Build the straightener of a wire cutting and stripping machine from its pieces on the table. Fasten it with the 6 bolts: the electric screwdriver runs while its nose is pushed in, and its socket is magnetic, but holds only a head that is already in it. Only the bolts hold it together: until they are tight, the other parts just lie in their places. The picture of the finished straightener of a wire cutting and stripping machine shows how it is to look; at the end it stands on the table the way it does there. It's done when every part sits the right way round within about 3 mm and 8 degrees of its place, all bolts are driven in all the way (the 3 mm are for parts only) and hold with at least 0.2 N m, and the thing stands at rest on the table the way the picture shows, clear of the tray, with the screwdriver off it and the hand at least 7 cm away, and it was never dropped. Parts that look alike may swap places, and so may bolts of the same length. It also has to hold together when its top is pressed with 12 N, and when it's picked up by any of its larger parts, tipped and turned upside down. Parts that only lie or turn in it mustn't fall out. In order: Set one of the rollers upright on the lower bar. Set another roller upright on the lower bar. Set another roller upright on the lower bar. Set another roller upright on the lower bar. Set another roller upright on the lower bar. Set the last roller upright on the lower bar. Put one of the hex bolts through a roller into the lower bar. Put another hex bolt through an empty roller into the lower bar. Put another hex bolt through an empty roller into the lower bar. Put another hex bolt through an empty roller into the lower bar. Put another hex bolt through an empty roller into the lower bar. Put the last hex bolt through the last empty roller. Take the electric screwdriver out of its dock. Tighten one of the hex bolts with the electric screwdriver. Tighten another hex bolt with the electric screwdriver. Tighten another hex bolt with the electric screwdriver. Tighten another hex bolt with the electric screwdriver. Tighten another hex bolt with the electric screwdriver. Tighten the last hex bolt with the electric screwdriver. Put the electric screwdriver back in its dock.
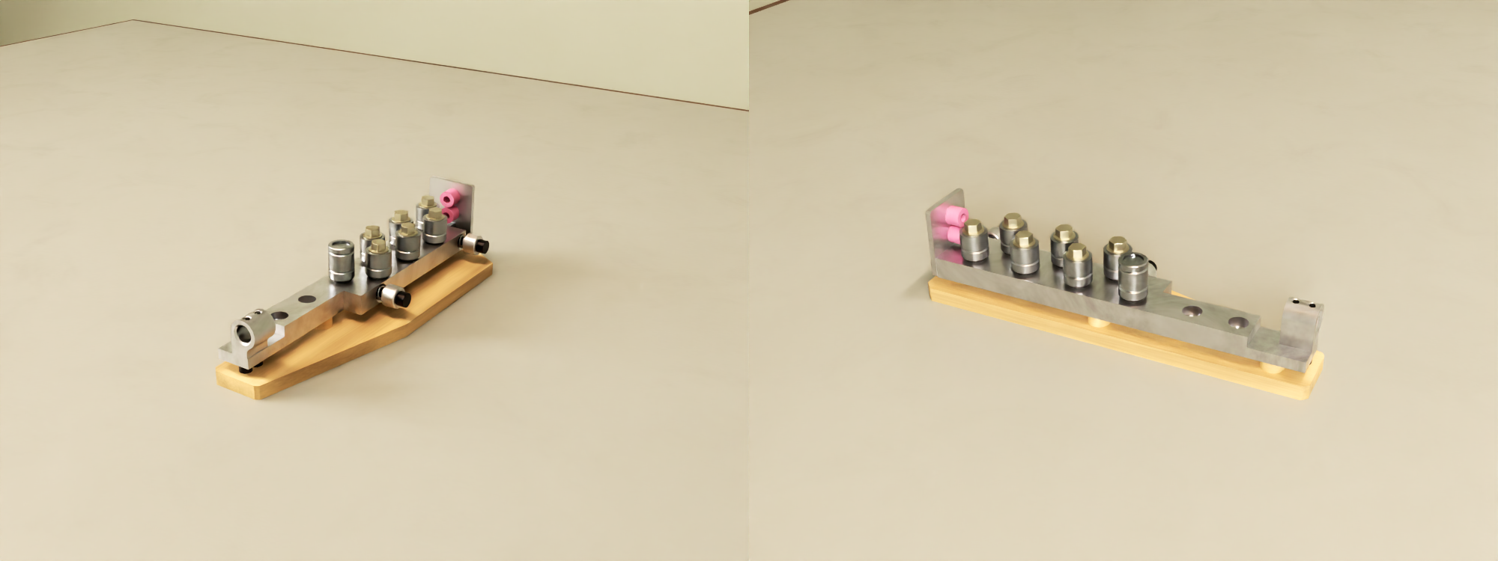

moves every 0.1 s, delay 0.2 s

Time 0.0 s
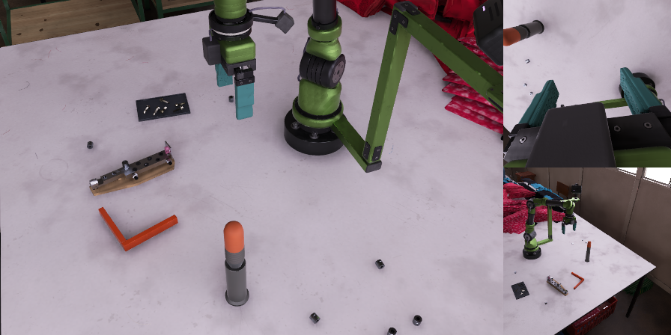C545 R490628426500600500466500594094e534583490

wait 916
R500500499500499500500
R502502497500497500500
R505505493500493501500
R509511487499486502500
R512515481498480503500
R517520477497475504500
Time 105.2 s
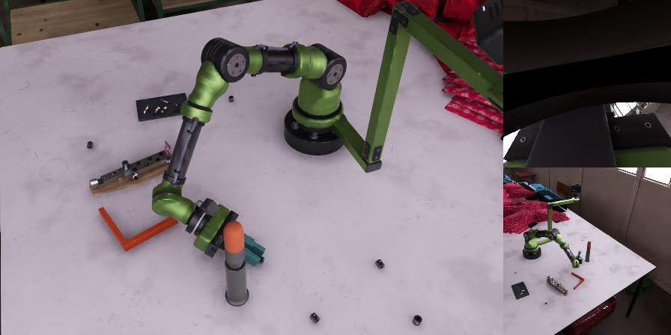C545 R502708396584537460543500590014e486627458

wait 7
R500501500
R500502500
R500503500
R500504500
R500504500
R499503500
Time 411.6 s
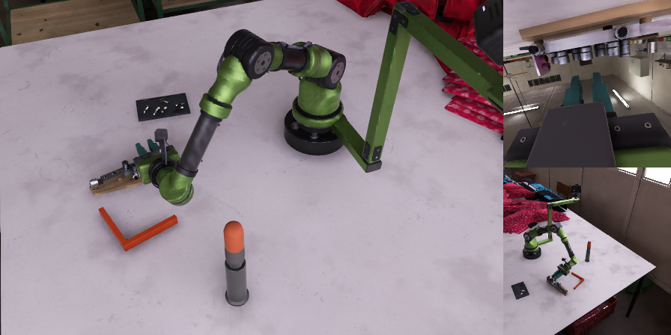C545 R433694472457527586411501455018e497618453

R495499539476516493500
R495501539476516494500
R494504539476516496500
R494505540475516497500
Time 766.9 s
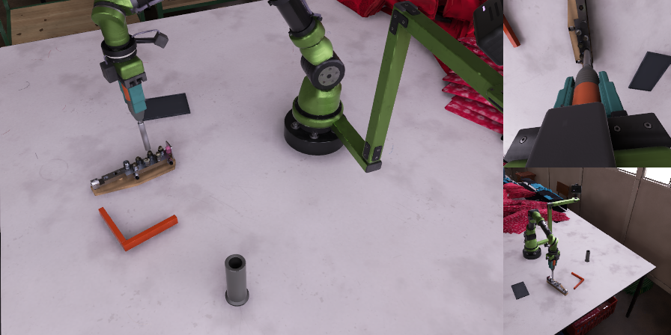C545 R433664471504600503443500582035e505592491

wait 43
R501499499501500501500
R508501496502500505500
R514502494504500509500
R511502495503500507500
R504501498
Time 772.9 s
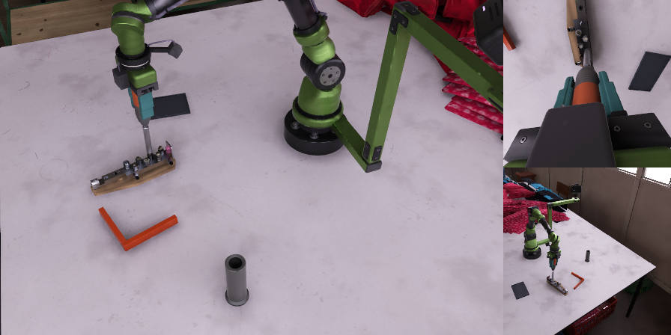C545 R437666469495600508443490582035e511589490

R501504499
R500504500
hold
hold
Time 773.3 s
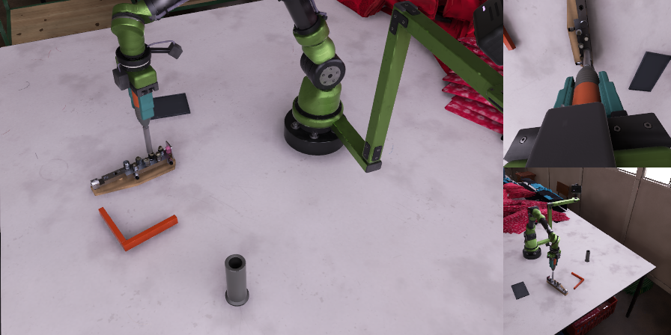C545 R437667469495600508443491582035e511589490

hold
hold
hold
hold
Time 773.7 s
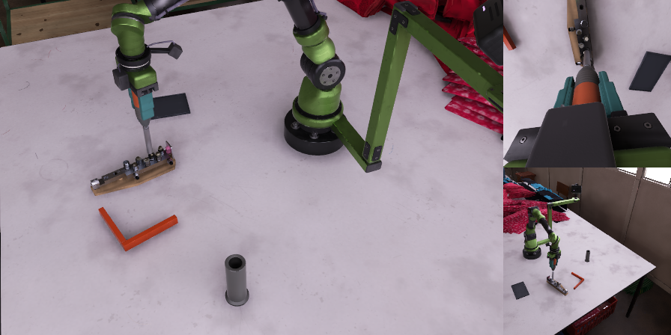C545 R437667469495600508443491582035e511589490

hold
hold
hold
hold
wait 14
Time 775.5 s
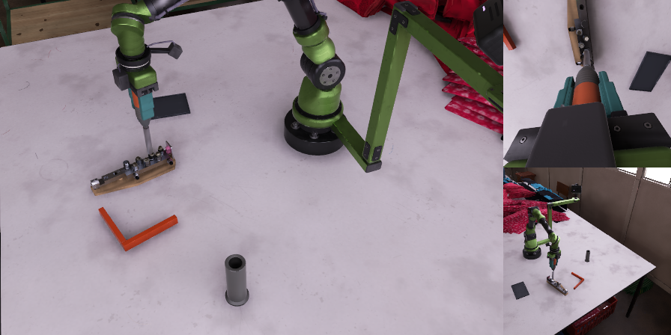C545 R437667469495600508443491582035e511589490

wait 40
R500501501
R500499501
R500499501
hold
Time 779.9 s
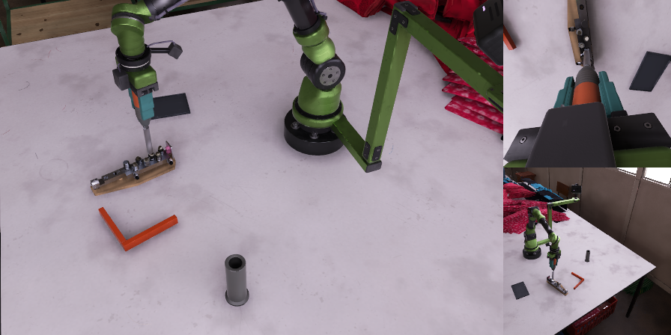C545 R437667469495600508443491582035e511589490

R499500500
R499498500
R499497500
R500495500
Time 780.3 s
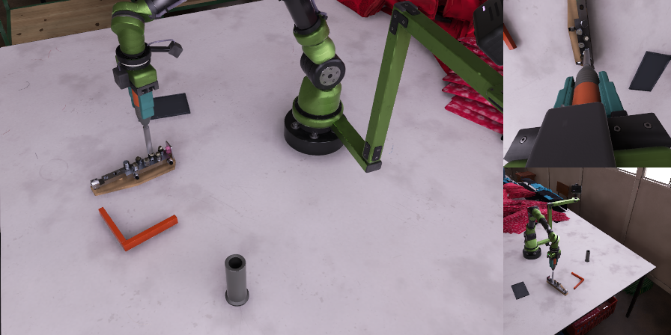C545 R437666469495600507443491582035e511589490

R500494499
R500494499
R500495500
hold
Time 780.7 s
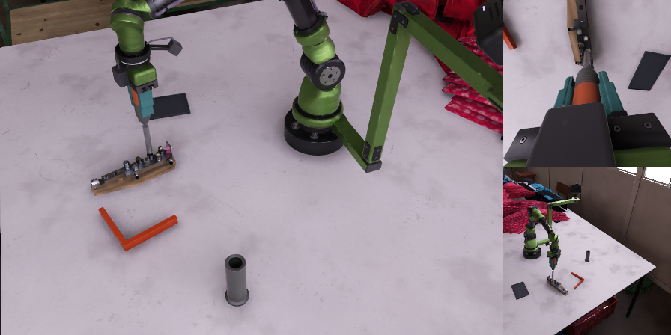C545 R437665469495600508443491582035e511589490

R500498500
hold
hold
hold
hold
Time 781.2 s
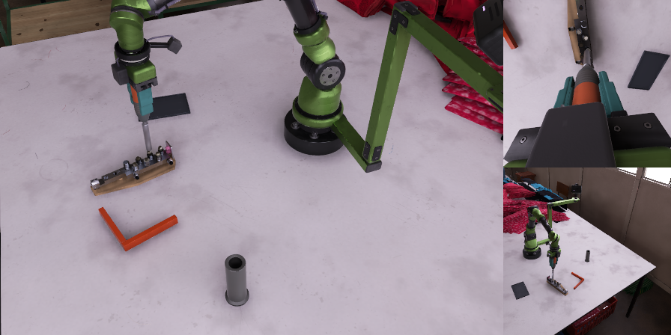C545 R437664469495600508443491582035e512589491

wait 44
R499499501499500500500
R498498503498500499500
R497497506496500498500
R496497509495500497500
R495498509495500497500
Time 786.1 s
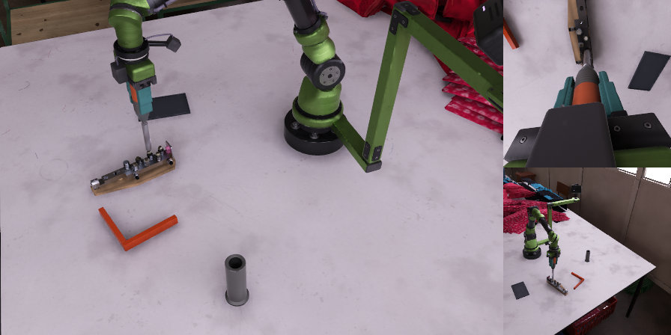C545 R437663469496600505443493582035e511589491

R495500508495500497500
R497501505
R499501503498500499500
hold
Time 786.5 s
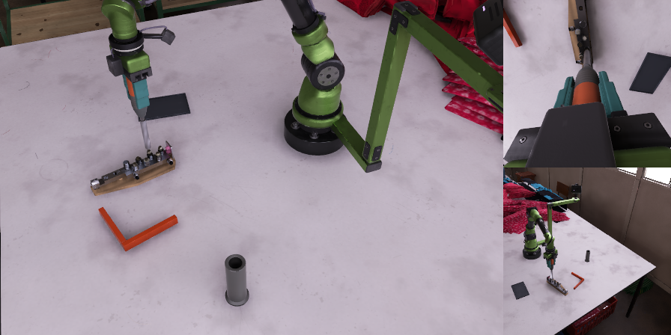C545 R435663473500600498443502582035e509589493

hold
R500499500
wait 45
R500501498501500500500
R500502496503500500500
R500503497
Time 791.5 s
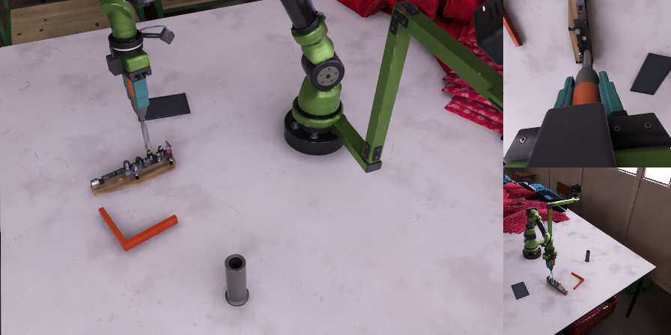C545 R435663474500600497443503582035e508590494

R500503499
hold
R500501500
R500501500
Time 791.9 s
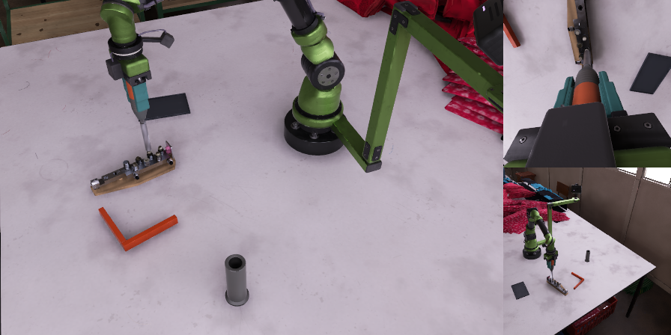C545 R435665473501600499443501582035e508590493

R501502500
hold
R501501499
R500501500
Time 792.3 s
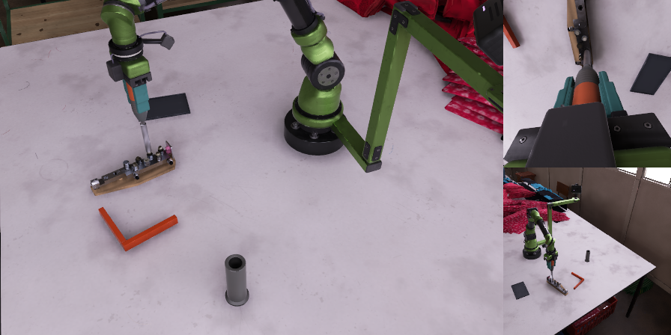C545 R435666473500600499443501582035e508590493

R500502500
hold
R500502500
hold
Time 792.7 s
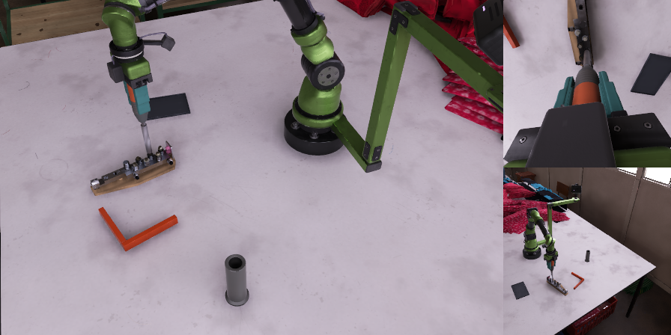C545 R435667473501600499443501582035e508590493

R500503500
hold
R500503500
hold
R500503500
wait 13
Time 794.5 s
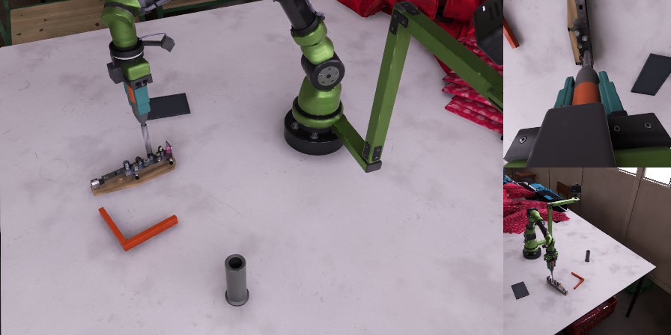C545 R435667473501600499443501582035e507590493

hold
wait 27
R501503498501500500500
R501504498
R501504499
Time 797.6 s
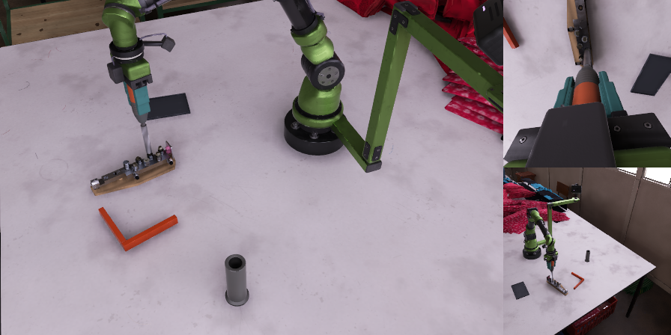C545 R435667472500600499443501582035e508590493

hold
hold
R501504500
hold
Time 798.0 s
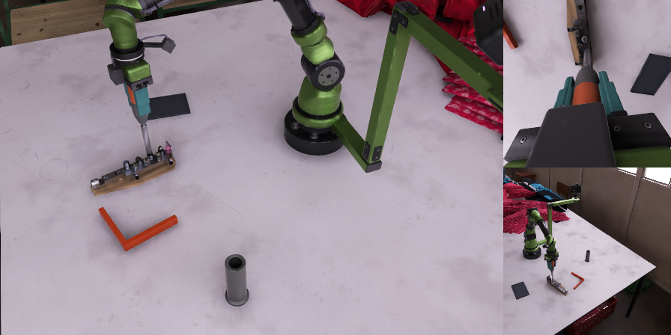C545 R435667472500600501443500582035e508590492

hold
hold
hold
R500504499
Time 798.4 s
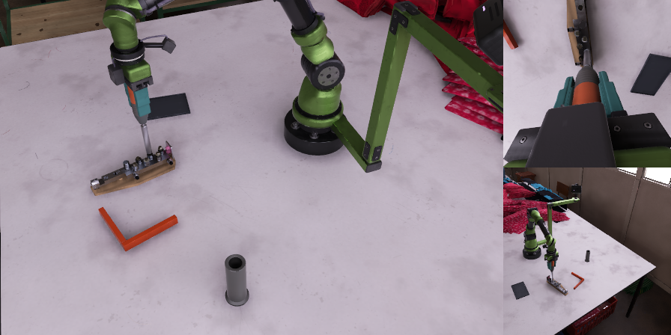C545 R435667472500600500443500582035e508590492

hold
hold
hold
hold
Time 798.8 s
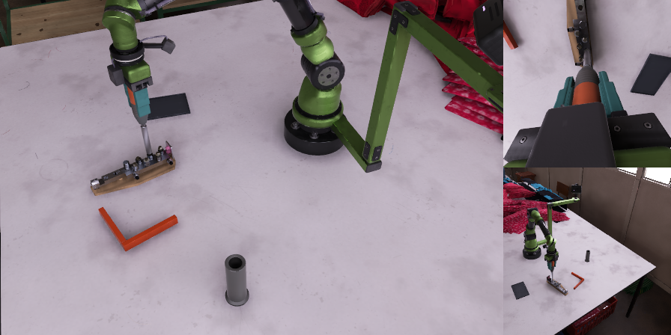C545 R435668472500600501443499582035e507590492

R501504500
hold
hold
hold
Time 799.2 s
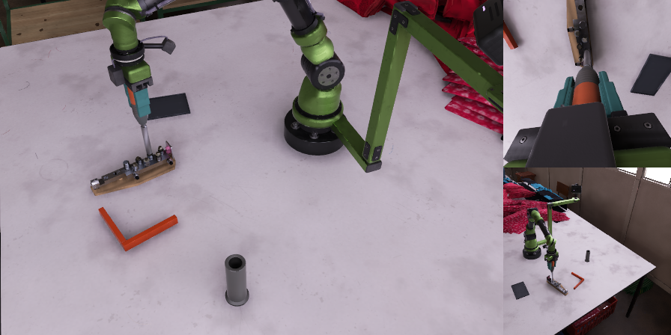C545 R435668472500600501443499582035e508590492

hold
hold
hold
R501504500
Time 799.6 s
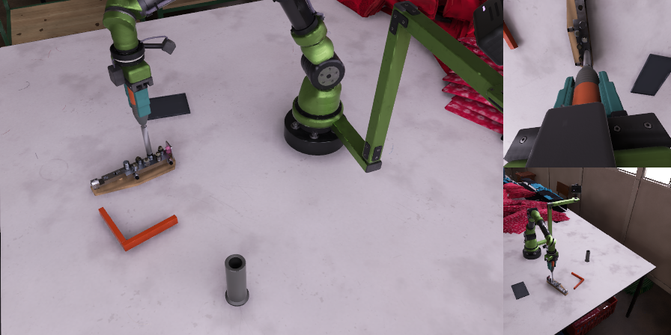C545 R435668472500600501443499582035e508590492

hold
hold
hold
R500504500
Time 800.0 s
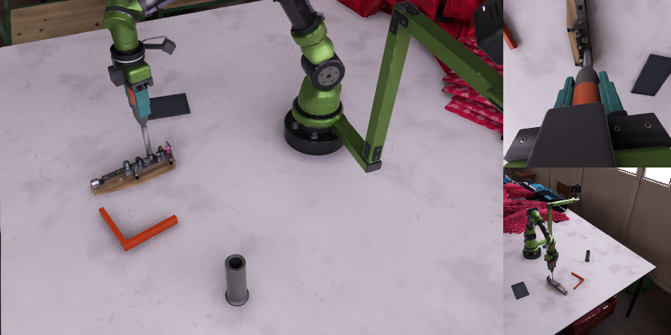C545 R435668472500600500443499582035e508590492

hold
hold
R501504500
hold
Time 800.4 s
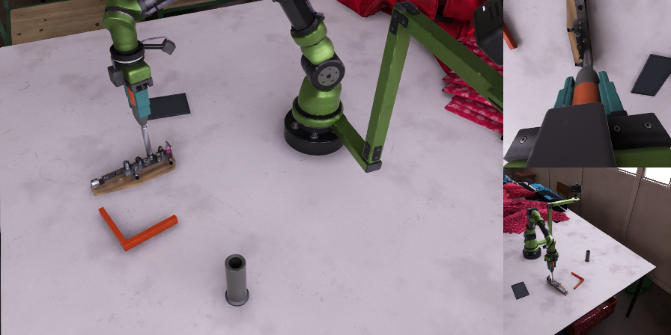C545 R435668472500600500443500582035e507590492

hold
R501504499
hold
R501505500
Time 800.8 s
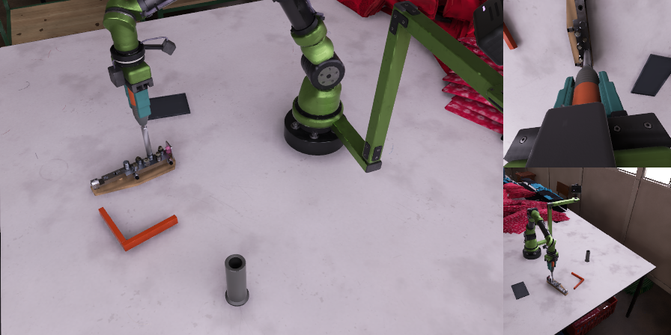C545 R435669472500600500443500582035e507590492

hold
hold
hold
hold
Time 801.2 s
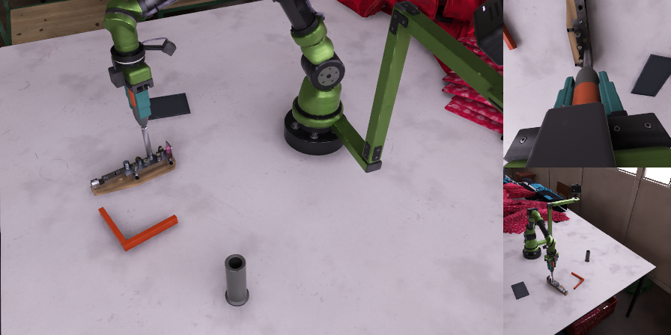C545 R435669472500600500443499582035e507590492

hold
hold
hold
hold
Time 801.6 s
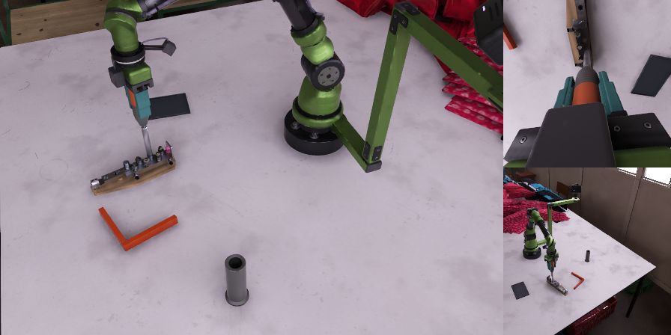C545 R435669472500600500443500582035e507590492

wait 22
R500503499500499499500
R500499499500497499500
R501480499
R502461499
R502465499500500501500
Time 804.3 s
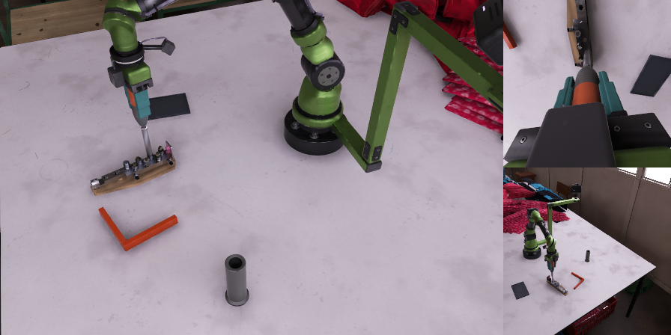C545 R435668472500600501441499581035e507591492

R504486498501500501500
R508504495503501501500
R511511493504501502500
R512512492504501502500
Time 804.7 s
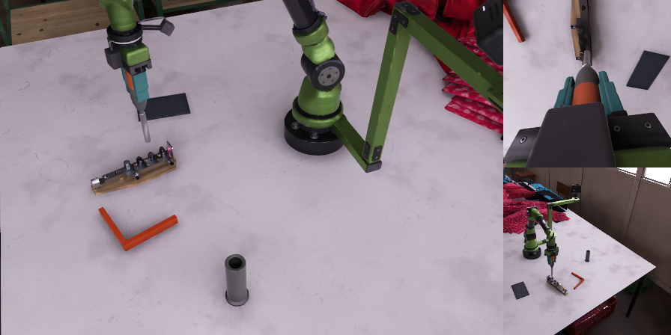C545 R436657471500600501441499581035e510589492

R512511492504501502500
R509507493503501502500
R505504495502501501500
hold
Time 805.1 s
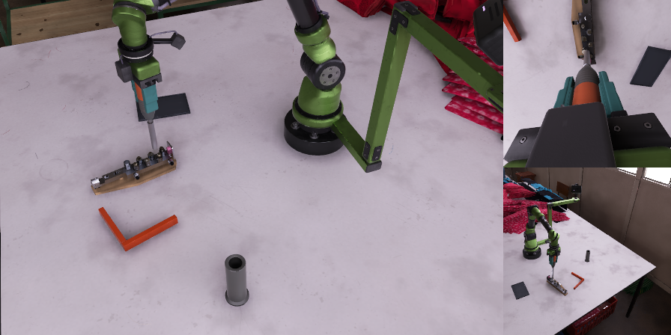C545 R441663468497600507442492581035e514588491

hold
hold
hold
hold
hold
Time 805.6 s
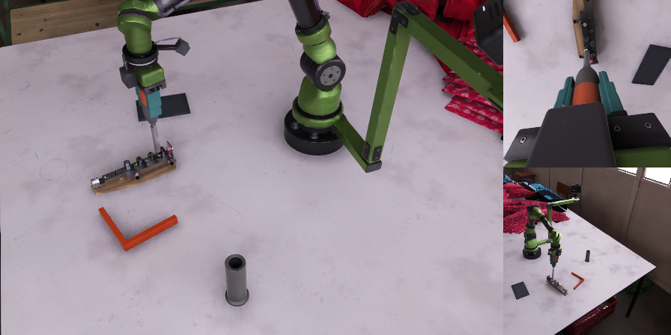C545 R442664467496600509443490582035e514588490

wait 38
R501499500
R505501495504500503500
R509503490507500506500
R508504491506500505500
R504503496
R500502499
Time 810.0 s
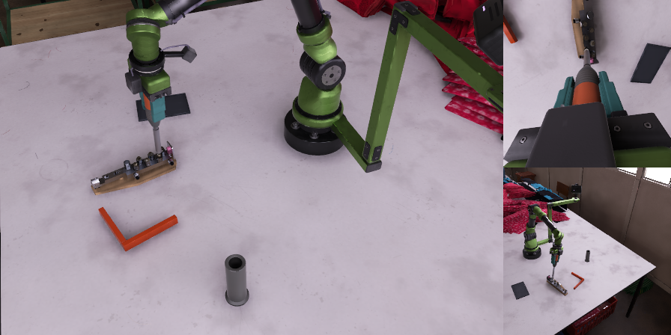C545 R445665464491598516444482581035e516587489

R500502500
R500501500
R500501500
R499502500
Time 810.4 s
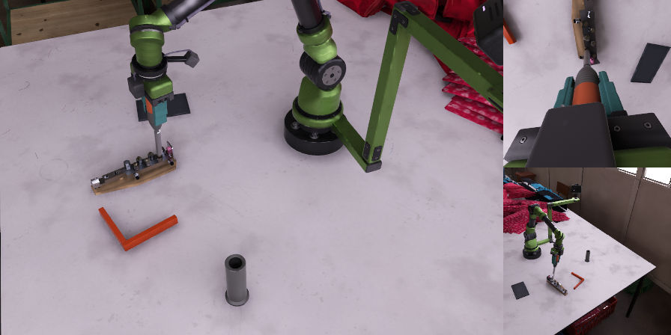C545 R445666464491598517444481581035e516587489

hold
R500502500
R500503500
R500504500
hold
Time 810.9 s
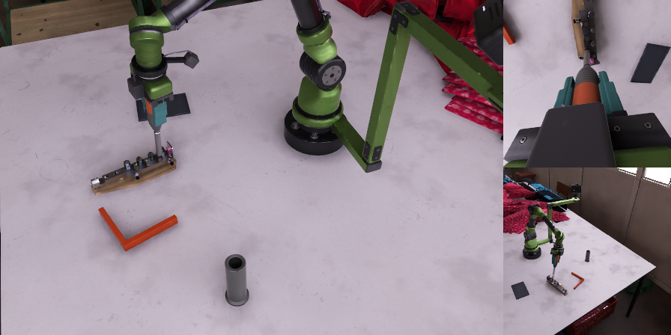C545 R445667464491598517444481581035e516587488

R500504500
hold
R501504501
R501504501
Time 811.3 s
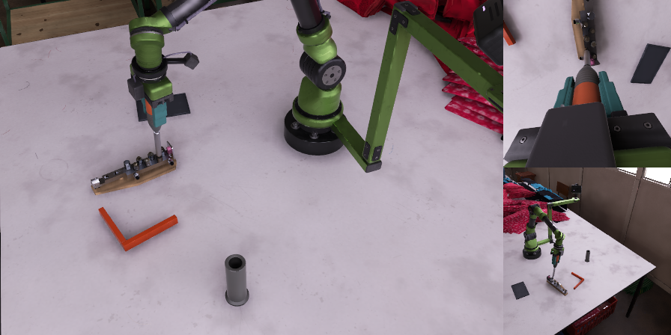C545 R445667463490598517444480581035e516587488

hold
R500504501500500500500
hold
hold
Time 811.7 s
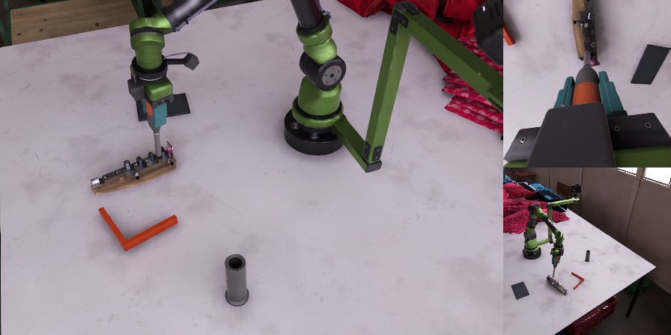C545 R444667464489598517444480581035e516587488

R500502500
hold
hold
hold
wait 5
